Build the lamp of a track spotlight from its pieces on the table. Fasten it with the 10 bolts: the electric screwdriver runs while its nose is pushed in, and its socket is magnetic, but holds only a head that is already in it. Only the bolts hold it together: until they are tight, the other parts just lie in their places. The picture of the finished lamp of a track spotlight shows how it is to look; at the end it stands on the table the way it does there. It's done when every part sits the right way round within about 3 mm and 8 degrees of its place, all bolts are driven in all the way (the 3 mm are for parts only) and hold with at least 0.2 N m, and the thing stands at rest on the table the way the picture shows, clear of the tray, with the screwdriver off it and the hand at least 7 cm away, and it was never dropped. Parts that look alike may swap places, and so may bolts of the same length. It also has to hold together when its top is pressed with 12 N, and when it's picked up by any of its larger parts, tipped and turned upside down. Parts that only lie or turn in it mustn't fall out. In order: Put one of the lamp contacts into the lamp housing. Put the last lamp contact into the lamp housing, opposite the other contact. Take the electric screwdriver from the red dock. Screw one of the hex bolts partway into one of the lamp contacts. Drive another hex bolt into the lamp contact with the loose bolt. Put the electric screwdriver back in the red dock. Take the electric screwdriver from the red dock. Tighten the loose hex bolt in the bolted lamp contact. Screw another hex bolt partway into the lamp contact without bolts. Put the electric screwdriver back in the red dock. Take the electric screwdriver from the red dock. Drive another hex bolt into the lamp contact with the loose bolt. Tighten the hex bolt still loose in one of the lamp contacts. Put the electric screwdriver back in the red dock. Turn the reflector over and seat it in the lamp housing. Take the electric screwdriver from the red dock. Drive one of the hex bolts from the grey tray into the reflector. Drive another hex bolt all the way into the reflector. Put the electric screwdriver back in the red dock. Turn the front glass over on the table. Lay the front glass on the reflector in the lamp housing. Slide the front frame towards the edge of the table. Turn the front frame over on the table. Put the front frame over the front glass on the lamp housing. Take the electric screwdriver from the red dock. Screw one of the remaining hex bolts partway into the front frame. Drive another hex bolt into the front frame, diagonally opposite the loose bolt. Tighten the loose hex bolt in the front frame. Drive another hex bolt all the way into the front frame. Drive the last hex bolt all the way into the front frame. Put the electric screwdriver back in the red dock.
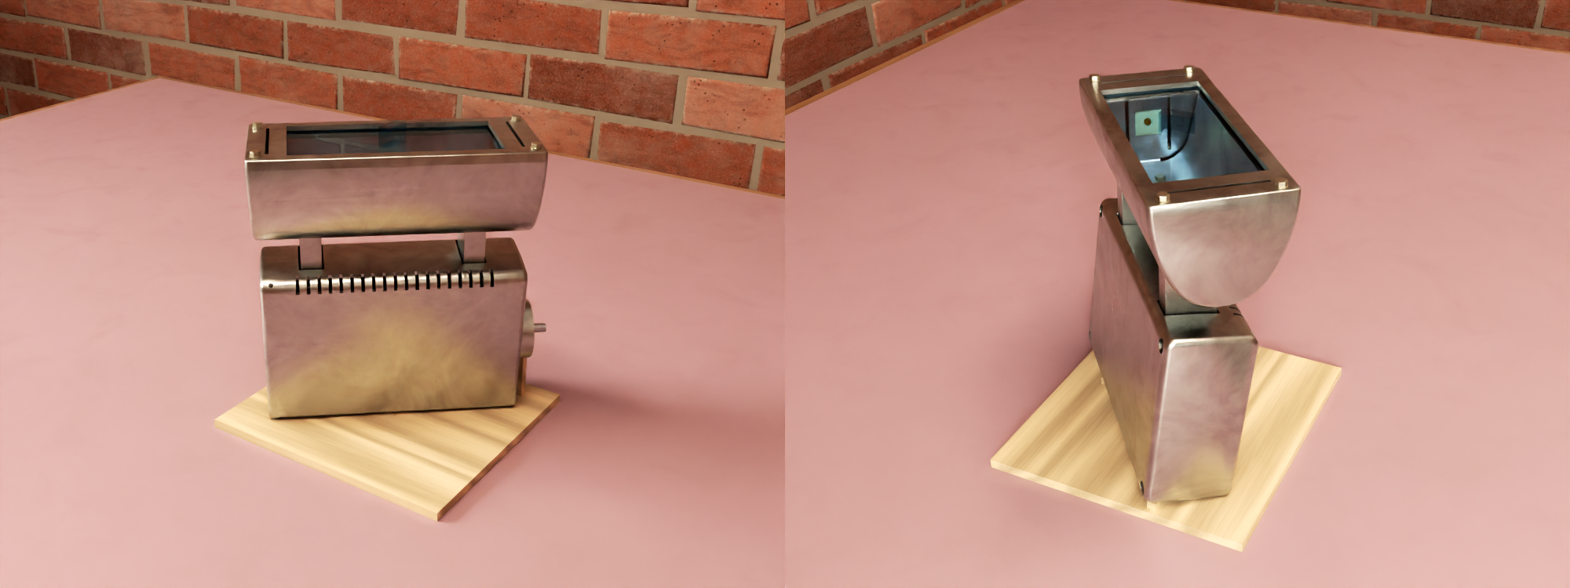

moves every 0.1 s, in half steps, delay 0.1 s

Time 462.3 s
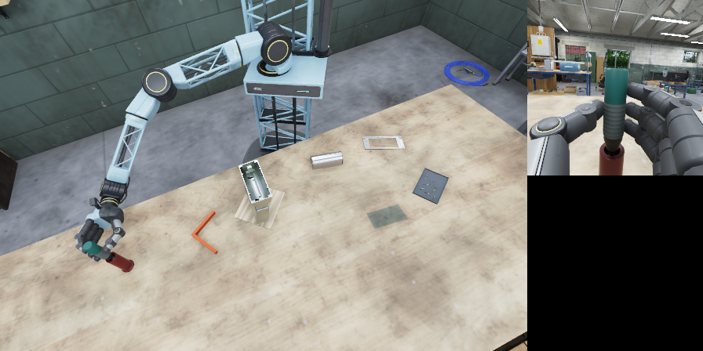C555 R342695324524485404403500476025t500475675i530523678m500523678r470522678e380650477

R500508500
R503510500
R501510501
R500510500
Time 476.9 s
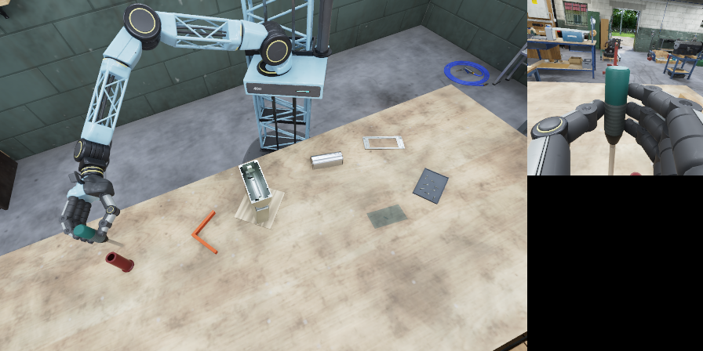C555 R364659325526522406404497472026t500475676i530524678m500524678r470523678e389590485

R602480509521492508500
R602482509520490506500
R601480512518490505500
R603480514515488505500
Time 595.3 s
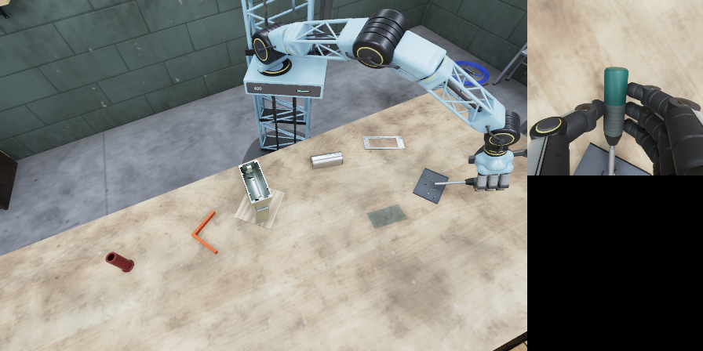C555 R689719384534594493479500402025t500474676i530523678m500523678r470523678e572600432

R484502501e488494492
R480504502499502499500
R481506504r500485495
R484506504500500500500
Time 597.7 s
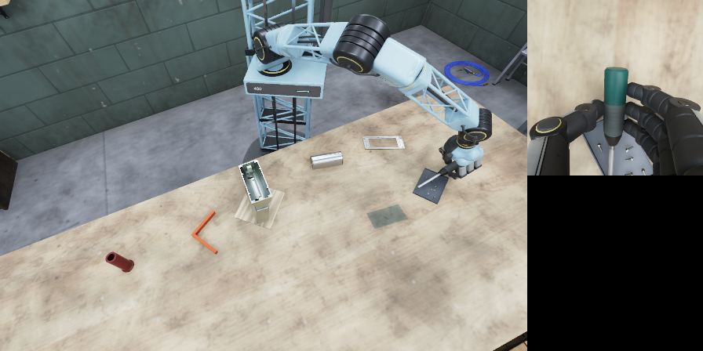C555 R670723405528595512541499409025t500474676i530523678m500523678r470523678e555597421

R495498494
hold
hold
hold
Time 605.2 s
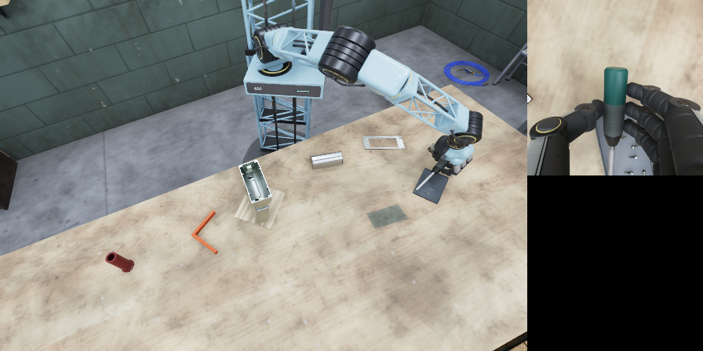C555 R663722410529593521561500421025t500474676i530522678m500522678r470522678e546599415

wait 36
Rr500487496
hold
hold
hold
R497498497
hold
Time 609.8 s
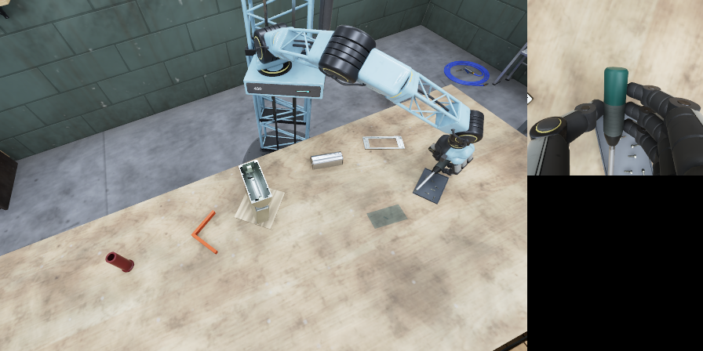C555 R664721411528593521561500421025t500474676i530522678m500522678r470523678e546598416

R525482509
R527484511
R524488511
R518490508
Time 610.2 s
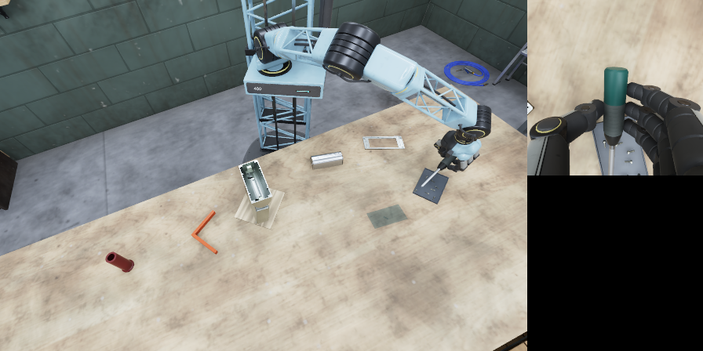C555 R670718413528593521560500420025t500474676i530522678m500522678r470523678e551598418

R508494506
hold
hold
hold
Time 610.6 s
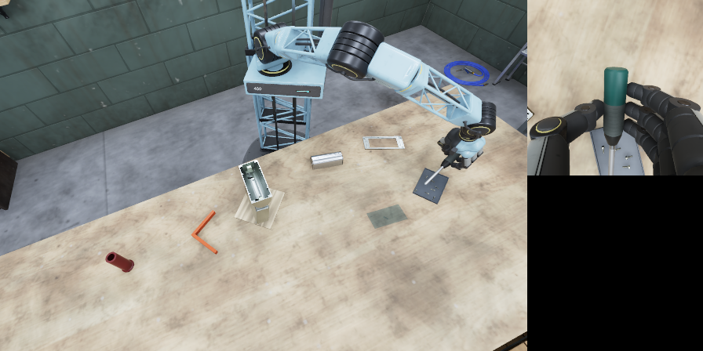C555 R672717414529593521560500420025t500474676i530522678m500522678r470523678e552598419

hold
hold
hold
hold
hold
hold
hold
hold
hold
R500496500
hold
hold
hold
hold
hold
hold
hold
hold
hold
hold
hold
hold
hold
Rr500486495
Ri500487496
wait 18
R496500498500502503500
R493504496
R490508493499502501500
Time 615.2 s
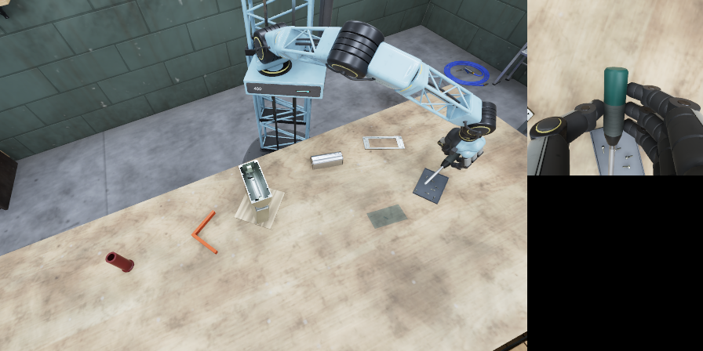C555 R671717413528594521559500420025t500474676i530522678m500522678r470523678e552598419

R485510490497504503500
R482512489497504503500
R485514490497502503500
R486514488497502503500
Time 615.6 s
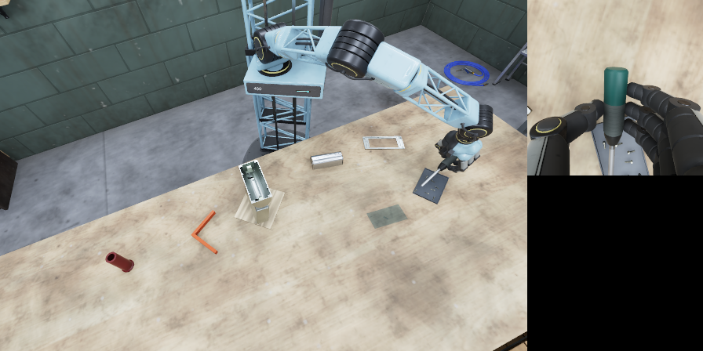C555 R668720411527594519558500418025t500474676i530522678m500522678r470523678e551598419

R489510491
R492504497
R494502497
hold
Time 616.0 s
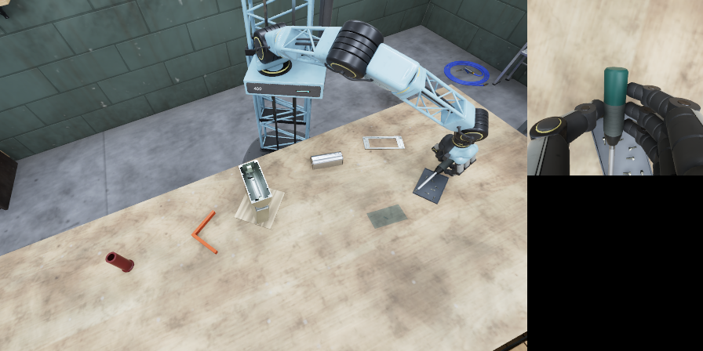C555 R666723410526595518557500418025t500474676i530523678m500522678r470523678e551598419

R497498500
hold
Rm500485495
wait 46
R497496500501500499500
R494494497503500497500
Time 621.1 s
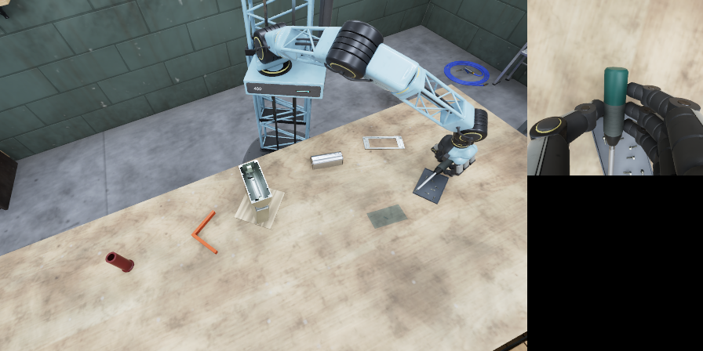C555 R666723410526595518557500418025t500474676i530523678m500522678r470522678e551598418

R493492496503502497500
R493494496503502497500
R493496498
R492498500501496499500
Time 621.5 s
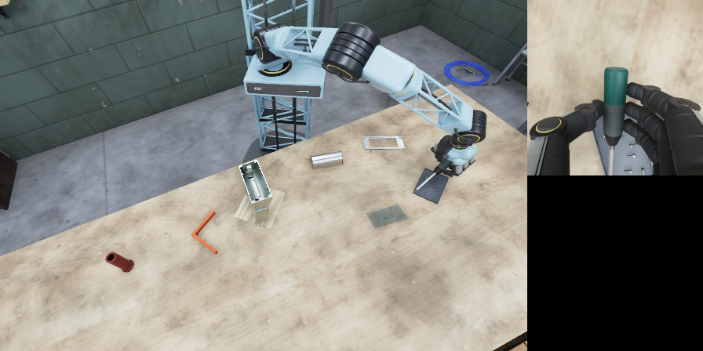C555 R665722409528594520556500417025t500474676i530523678m500522678r470522678e548598417

R491498503500494500500
R490500504500494500500
R490502504500494500500
hold
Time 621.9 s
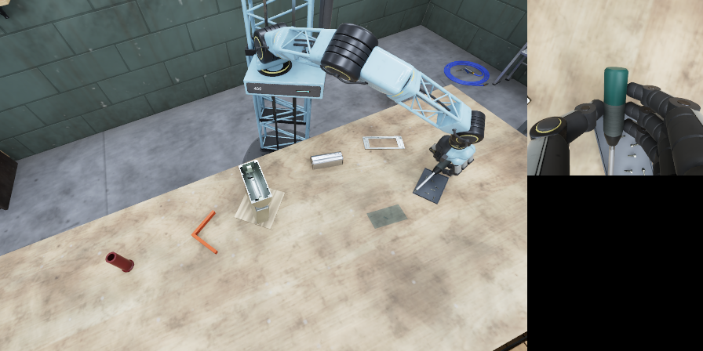C555 R664722410528594521560500420025t500474676i530522678m500522678r470523678e547598416

hold
hold
R494500497
hold
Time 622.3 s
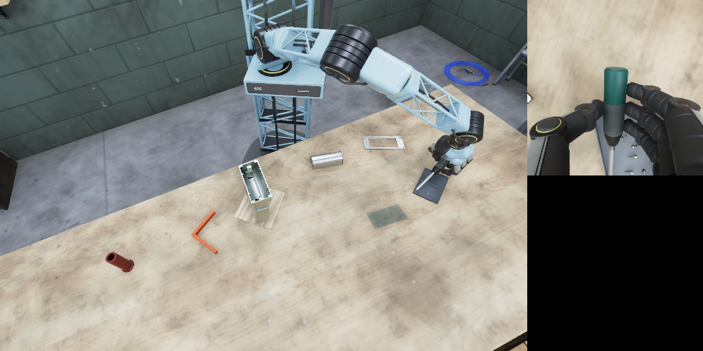C555 R663722410527594521561500421025t500474676i530522678m500522678r470522678e547598416

hold
hold
hold
hold
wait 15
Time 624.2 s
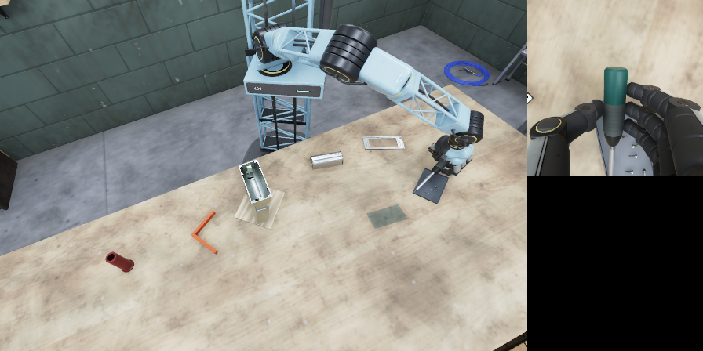C555 R663722410527594521561500421025t500474676i530522678m500522678r470523678e547598416

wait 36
R497498497
R500494497
R503492500
R508488503
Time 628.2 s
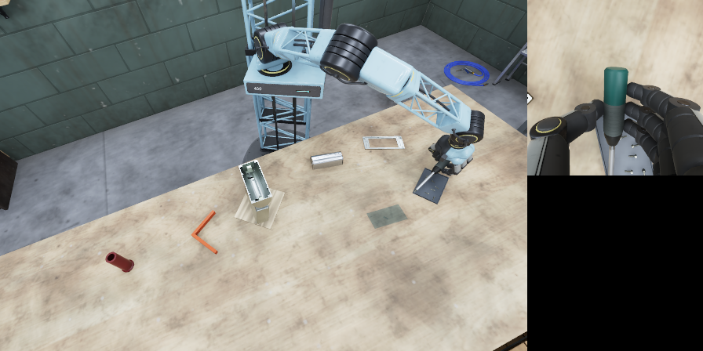C555 R663721410527594521561500420025t500474676i530522678m500522678r470522678e547598416

R517482506
R524480508500502500500
R527482511e517500506
R526484514
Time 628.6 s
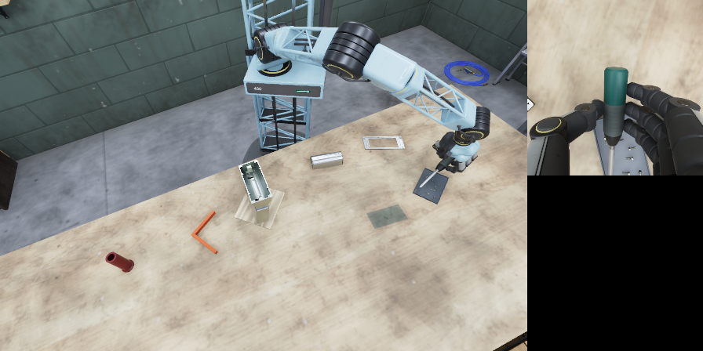C555 R668718412527594521560501420025t500474676i530522678m500522678r470522678e550598418

R521488511
R514494509
R506496503
hold
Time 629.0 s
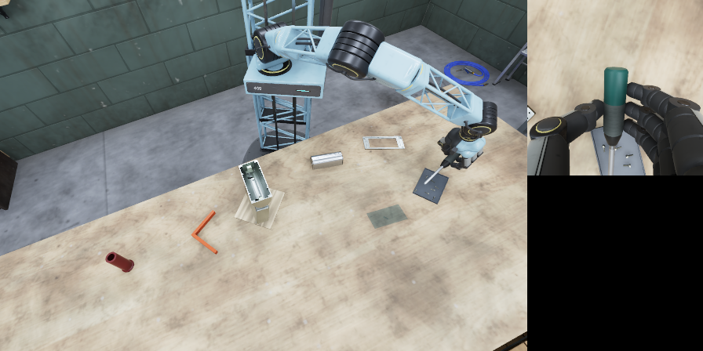C555 R672717414527594521560501420025t500474676i530522678m500522678r470522678e552598419

hold
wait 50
R497500500499502501500
R493504496
R488510492499502501500
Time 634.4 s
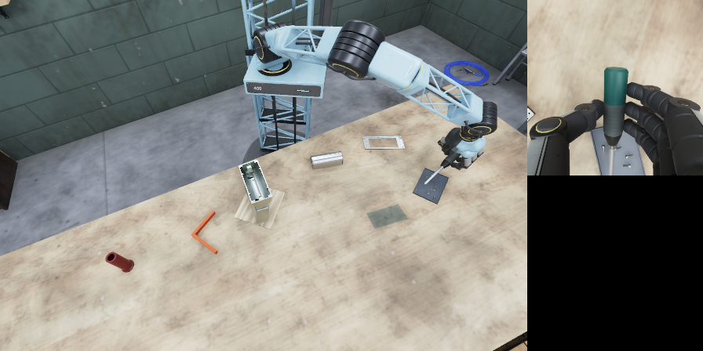C555 R671717413527594520559500419025t500474676i530522678m500522678r470522678e552597419

R483514488499504501500r500487495
R482514489497504503500
R483514491
R486512491499502501500r500487496
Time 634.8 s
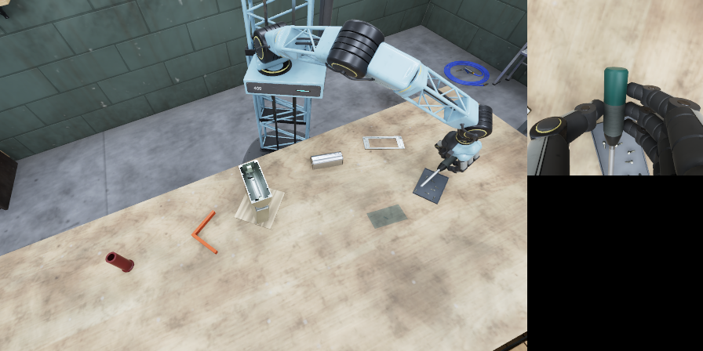C555 R668720411526595519557500418025t500474676i530522678m500522678r470522678e551597419

R489510491
R493504496
R494500497
hold
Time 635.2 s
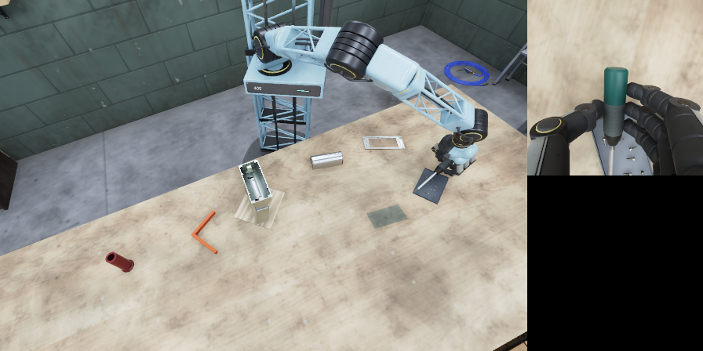C555 R666723410526595518557500418025t500474676i530522678m500522678r470523678e551598418

hold
hold
hold
hold
hold
hold
hold
hold
hold
hold
hold
hold
hold
hold
hold
Ri500486495
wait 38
R496496501501500499500
R493494498503500497500
R493492496502500496500
